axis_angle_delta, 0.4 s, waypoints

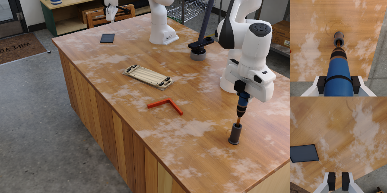R 401 -400 219, 0 0 -100, 65 76 0, 10. L 382 659 255, -2 0 -100, 1 100 0, 36. Camera 1173 1180 917, -43 -67 -60, -84 55 -2

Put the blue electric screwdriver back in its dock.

right position: 0.0 0.0 0.0; gripper: 1.0
left position: 0.1 0.0 -4.3; rotation: 0.92 -0.30 -0.26 0.3; gripper: 0.0
